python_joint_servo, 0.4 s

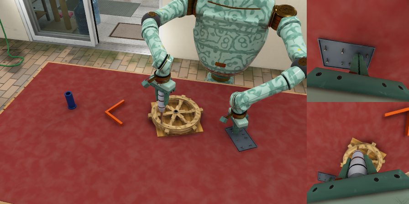R joints 101 22 -100 61 -114 100 -152, 616 -175 200, 1 0 -100, -34 -94 0, 37. L joints 83 27 -106 81 -125 85 -22, 499 171 16, -6 9 -99, -82 -57 0, 2. Torso joints 309. Base. Camera 1419 131 985, -67 -29 -68, -39 92 -1
right.servo_j([1.767, 0.381, -1.752, 1.061, -1.986, 1.746, -2.658])
right.gripper.move(0.037)
left.servo_j([1.455, 0.471, -1.854, 1.417, -2.186, 1.488, -0.382])
left.gripper.move(0.002)
torso.move(0.309)
base.move(0.000, 0.000, 0.000)

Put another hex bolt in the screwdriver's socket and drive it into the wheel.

right.servo_j([1.769, 0.389, -1.751, 1.084, -1.991, 1.740, -2.642])
right.gripper.move(0.027)
left.servo_j([1.452, 0.470, -1.854, 1.414, -2.186, 1.485, -0.382])
left.gripper.move(0.000)
